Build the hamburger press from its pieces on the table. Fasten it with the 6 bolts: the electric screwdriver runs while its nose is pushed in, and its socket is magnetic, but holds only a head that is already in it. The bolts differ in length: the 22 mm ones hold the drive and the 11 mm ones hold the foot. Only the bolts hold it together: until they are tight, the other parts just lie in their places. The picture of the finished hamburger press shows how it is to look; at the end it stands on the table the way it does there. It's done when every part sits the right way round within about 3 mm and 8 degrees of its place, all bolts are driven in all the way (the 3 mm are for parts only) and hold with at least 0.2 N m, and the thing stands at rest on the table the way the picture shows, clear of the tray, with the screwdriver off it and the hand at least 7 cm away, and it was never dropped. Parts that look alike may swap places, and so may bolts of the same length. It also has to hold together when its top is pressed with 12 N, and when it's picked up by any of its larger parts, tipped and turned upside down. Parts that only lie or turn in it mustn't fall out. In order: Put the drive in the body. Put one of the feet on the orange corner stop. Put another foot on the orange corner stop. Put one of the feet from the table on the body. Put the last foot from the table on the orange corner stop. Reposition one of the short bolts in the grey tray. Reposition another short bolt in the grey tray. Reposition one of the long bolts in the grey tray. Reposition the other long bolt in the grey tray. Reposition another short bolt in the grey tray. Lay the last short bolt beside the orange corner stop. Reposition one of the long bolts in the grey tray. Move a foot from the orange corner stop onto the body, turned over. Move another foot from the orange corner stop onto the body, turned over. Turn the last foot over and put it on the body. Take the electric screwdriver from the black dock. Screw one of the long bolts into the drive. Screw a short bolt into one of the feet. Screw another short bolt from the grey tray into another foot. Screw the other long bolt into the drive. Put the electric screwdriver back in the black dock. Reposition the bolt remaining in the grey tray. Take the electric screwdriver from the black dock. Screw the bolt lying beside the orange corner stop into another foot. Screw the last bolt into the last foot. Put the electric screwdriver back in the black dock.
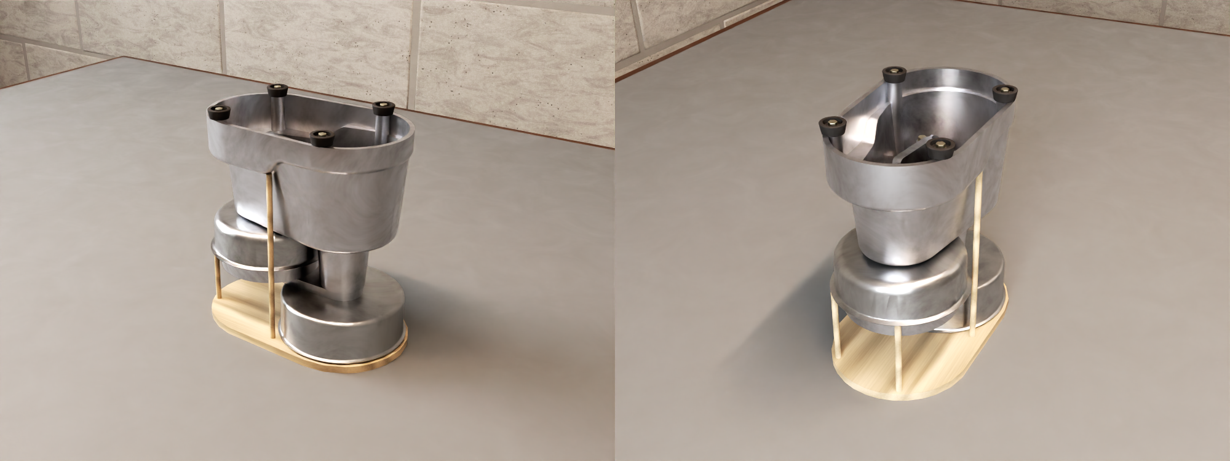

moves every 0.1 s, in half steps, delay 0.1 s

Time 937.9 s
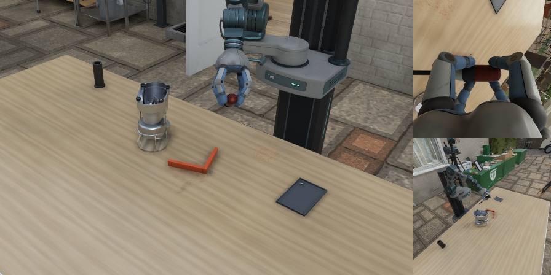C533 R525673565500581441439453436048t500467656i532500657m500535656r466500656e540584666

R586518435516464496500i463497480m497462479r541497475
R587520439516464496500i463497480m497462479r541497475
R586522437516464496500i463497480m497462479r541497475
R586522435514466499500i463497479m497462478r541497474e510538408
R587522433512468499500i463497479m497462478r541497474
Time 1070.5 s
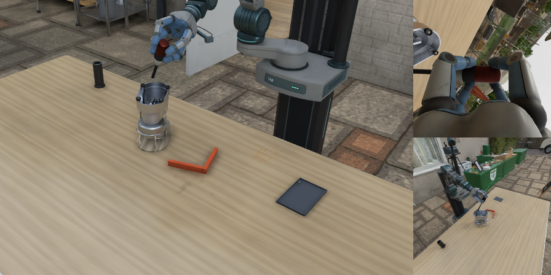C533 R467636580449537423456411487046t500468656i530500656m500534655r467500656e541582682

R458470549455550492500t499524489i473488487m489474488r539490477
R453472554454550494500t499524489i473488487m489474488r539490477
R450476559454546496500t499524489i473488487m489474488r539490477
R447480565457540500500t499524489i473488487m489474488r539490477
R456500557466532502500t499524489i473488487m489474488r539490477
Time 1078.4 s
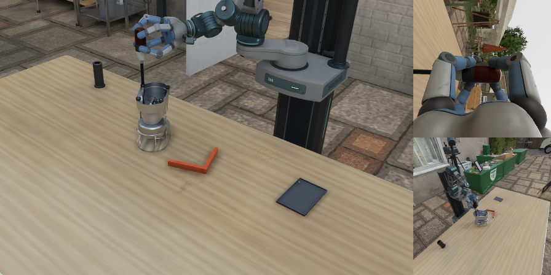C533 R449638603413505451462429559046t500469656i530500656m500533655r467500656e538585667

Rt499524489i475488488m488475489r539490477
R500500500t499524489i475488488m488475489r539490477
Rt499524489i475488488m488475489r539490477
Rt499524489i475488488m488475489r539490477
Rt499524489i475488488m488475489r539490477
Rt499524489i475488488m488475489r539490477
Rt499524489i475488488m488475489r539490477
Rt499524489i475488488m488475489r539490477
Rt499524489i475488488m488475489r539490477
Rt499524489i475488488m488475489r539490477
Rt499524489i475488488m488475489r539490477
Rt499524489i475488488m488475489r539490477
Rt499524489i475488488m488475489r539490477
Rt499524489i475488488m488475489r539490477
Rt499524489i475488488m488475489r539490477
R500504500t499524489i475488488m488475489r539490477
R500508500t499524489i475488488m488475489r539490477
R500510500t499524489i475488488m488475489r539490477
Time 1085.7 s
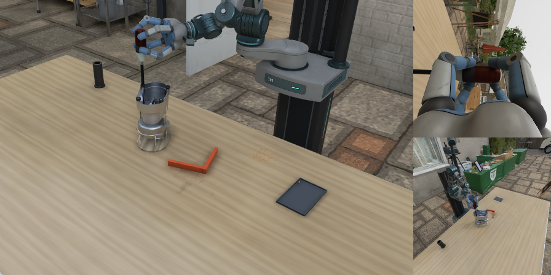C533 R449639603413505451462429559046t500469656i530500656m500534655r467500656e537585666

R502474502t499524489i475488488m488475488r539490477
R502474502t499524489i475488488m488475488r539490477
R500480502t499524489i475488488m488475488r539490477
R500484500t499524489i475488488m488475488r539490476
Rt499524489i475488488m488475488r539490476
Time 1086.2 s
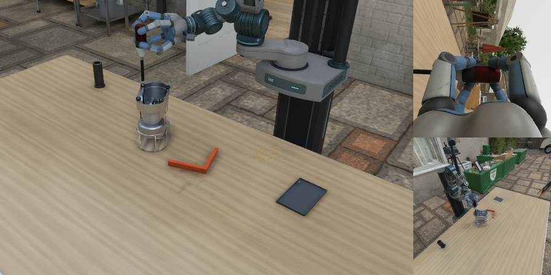C533 R449635603413505451463429559046t500469656i530500656m500533655r467500656e539584670

Rt499524489i475488488m488475488r539490477
Rt499524489i475488488m488475488r539490477
R500498500t499524489i475488488m488475488r539490477
Rt499524489i475488488m488475489r539490477
Rt499524489i475488488m488475489r539490477
Rt499524489i475488488m488475488r539490477
Rt499524489i475488488m488475488r539490477
Rt499524489i475488488m488475488r539490477
Rt499524489i475488488m488475488r539490477
Rt499524489i475488488m488475489r539490477
Rt499524489i475488488m488475489r539490477
Rt499524489i475488488m488475488r539490477
Rt499524489i475488488m488475488r539490477
Rt499524489i475488488m488475488r539490477
Rt499524489i475488488m488475488r539490477
Rt499524489i475488488m488475488r539490477
Rt499524489i475488488m488475489r539490477
Rt499524489i475488488m488475489r539490477
Rt499524489i475488488m488475488r539490477
Rt499524489i475488488m488475488r539490477
Rt499524489i475488488m488475488r539490477
Rt499524489i475488488m488475488r539490477
Rt499524489i475488488m488475488r539490477
Rt499524489i475488488m488475489r539490477
Rt499524489i475488488m488475489r539490477
Rt499524489i475488488m488475488r539490477
Rt499524489i475488488m488475488r539490477
Rt499524489i475488488m488475488r539490477
Rt499524489i475488488m488475488r539490477
Rt499524489i475488488m488475488r539490477
Rt499524489i475488488m488475489r539490477
Rt499524489i475488488m488475489r539490477
Rt499524489i475488488m488475488r539490477
Rt499524489i475488488m488475488r539490477
Rt499524489i475488488m488475488r539490477
Rt499524489i475488489m488475489r539490477
Rt499524489i475488489m488475489r539490477
Rt499524489i475488488m488475488r539490477
Rt499524489i475488488m488475489r539490477
Rt499524489i475488488m488475489r539490477
Rt499524489i475488488m488475489r539490477
Rt499524489i475488488m488475489r539490477
Rt499524489i475488488m488475489r539490477
Rt499524489i475488488m488475489r539490477
Rt499524489i475488488m488475489r539490477
Rt499524489i475488488m488475489r539490477
Rt499524489i475488488m488475489r539490477
Rt499524489i475488488m488475489r539490477
Rt499524489i475488488m488475489r539490477
Rt499524489i475488488m488475489r539490477
Rt499524489i475488488m488475489r539490477
Rt499524489i475488488m488475489r539490477
Rt499524489i475488488m488475489r539490477
Rt499524489i475488488m488475489r539490477
Rt499524489i475488488m488475489r539490477
Rt499524489i475488488m488475489r539490477
Rt499524489i475488488m488475489r539490477
Rt499524489i475488488m488475489r539490477
Rt499524489i475488488m488475489r539490477
Rt499524489i475488488m488475489r539490477
R502494500t499524489i475488488m488475489r539490477
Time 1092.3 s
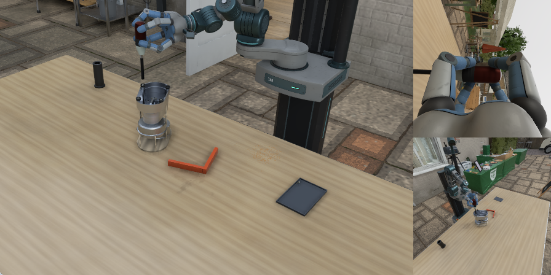C533 R449633603413505451463429559046t500469656i530500656m500533655r467500656e540583671

R507482496t499524489i475488488m488475489r539490477
R520470489t499524489i475488488m488475489r539490477
R542470476500498500500t499524489i475488488m488475489r539490477
R565478463500496500500t499524489i475488488m488475489r539490477
R583490452500492500500t499524489i475488488m488475489r539490477
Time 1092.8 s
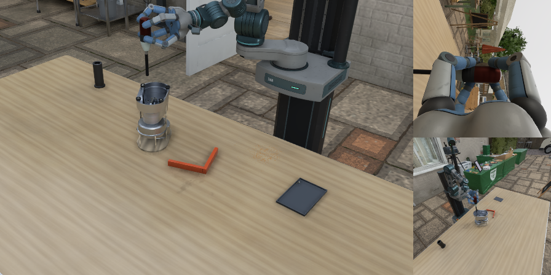C533 R455628600414505450462429559046t500469656i530500656m500533655r467500656e543582674

R593502448500488500500t499524489i475488488m488475489r539490477e513504487
R593512448500486500500t499524489i475488488m488475489r539490477
R592516452500484500500t499524489i475488488m488475489r539490477e515512478
R593520448500482500500t499524489i475488488m488475489r539490477e521514477
R593522448500482500500t499524489i475488488m488475489r539490477e523516476
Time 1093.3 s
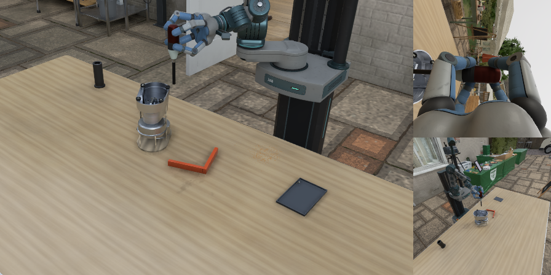C533 R479631587420506440455429553046t500469656i530500656m500533655r467500656e547583670

R592522452500482500500t499524489i475488488m488475489r539490477e526512471
R591524457500480500500t499524489i475488488m488475489r539490477
R599536457500476500500t499524489i475488488m488475489r539490477
R601538448500474502500t499524489i475488488m488475489r539490477
R589530449500476500500t499524489i475488488m488475489r539490477
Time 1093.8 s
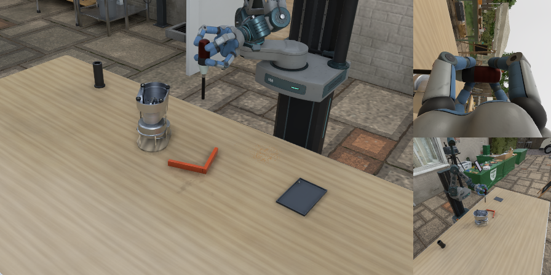C533 R503637574432506426446429544046t500469656i530500656m500533655r467500656e553586663

R586532454500478500500t499524489i475488488m488475489r539490477
R589530451500478500500t499524489i475488488m488475489r539490477
R591532449500478500500t499524489i475488488m488475489r539490477
R586530454500478500500t499524489i475488488m488475489r539490477
R584530454500478500500t499524489i475488488m488475489r539490477
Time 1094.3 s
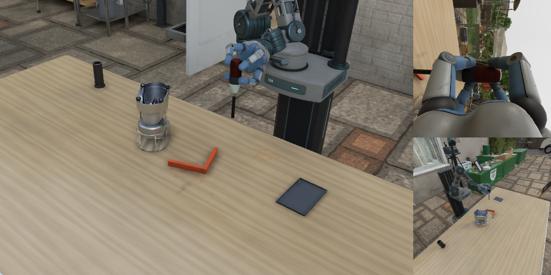C533 R527646560449506414438429533046t500469656i530500656m500533655r467500656e562591652

R586534454500478500500t499524489i475488488m488475489r539490477
R586538454500480500500t499524489i475488488m488475489r539490477e538532467
R588536455500482500500t499524489i475488488m488475489r539490477
R589536457500482500500t499524489i475488488m488475489r539490477
R590540455500482500500t499524489i475488488m488475489r539490477
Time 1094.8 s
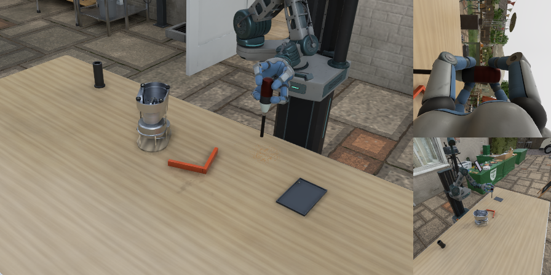C533 R550655548464505407433429522046t500469656i530500656m500533655r467500656e572599642

R586540454500486500500t499524489i475488488m488475489r539490477
R586544456500488500500t499524489i475488488m488475489r539490477
R583550459502490500500t499524489i475488488m488475489r539490477
R568556466t499524489i475488488m488475489r539490477
R550558474t499524489i475488488m488475489r539490477
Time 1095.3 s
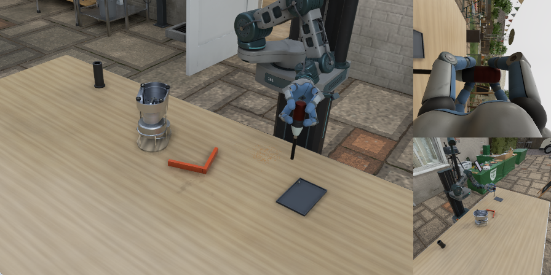C533 R573667536475506403431429514045t500469656i530500656m500533655r467500656e584610632

R527554486t499524489i475488488m488475489r539490477
R511546493t499524489i475488488m488475489r539490477
R500536500t499524489i475488488m488475489r539490477
R498528500t499524489i475488488m488475489r539490477
R498514500t499524489i475488488m488475489r539490477
